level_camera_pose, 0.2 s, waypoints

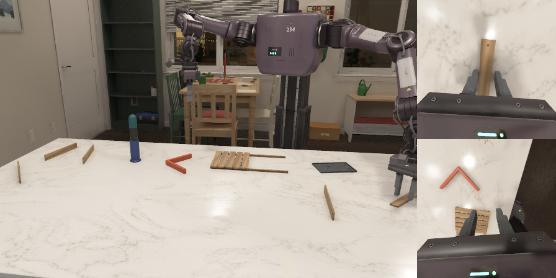R -80 251 1398, 0 100 0, -7 0 100, 38. L 639 490 964, -1 100 0, -59 -1 81, 31. Base. Camera 1273, 0 30 95, 100 0 0
R480563599500600500493500600038 L660622491499600500441499581031 B500500500

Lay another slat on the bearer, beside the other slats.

L660624491499600500441499581036
